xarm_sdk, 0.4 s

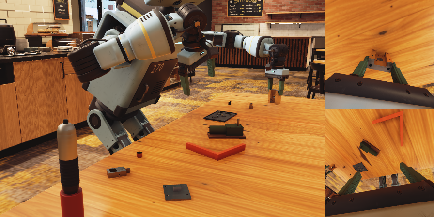R 422 -330 211, -4 42 -90, -33 -86 -39, 110. L 530 426 58, 0 -1 -100, -85 53 -1, 58. Base. Camera 801 -1261 369, -47 85 -24, 88 48 -1
right.set_servo_cartesian([422.2, -329.5, 210.8, -156.7, 9.9, -16.4])
right.set_gripper_position(850)
left.set_servo_cartesian([530.4, 425.9, 58.0, -179.7, -0.3, -122.2])
left.set_gripper_position(447)
base.move(0.0, 0.0, 0.0)

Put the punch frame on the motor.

right.set_servo_cartesian([445.4, -254.9, 198.8, -161.8, 8.3, -9.2])
left.set_servo_cartesian([530.6, 425.8, 58.0, -179.6, -0.2, -122.2])
left.set_gripper_position(369)
